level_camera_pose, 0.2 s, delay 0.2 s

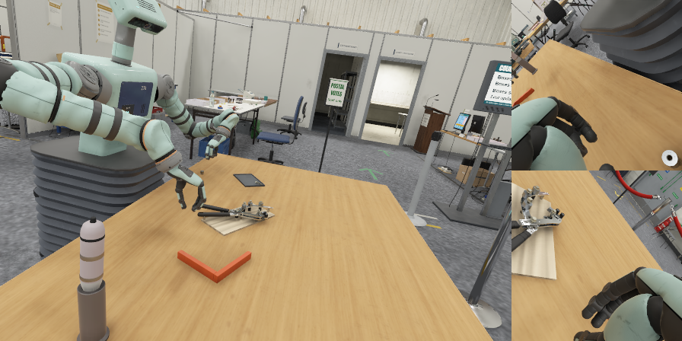R -127 337 691, 1 100 0, 100 -1 5, 14, tips 13 26 104, 20 52 106, 5 53 105. L -149 366 1227, -6 100 2, 32 0 95, 17, tips 14 -19 91, 14 -59 92, 5 -36 62. Base. Camera 449, 4 30 95, 99 -14 0
R468584423501600500600499505014t500500500i500500500m500500500 L463591557494600502532500595017t500500500i500500500m500500500 B500500500

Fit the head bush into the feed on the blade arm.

R468584423500600500600499505014 L459597561500600500541500591017
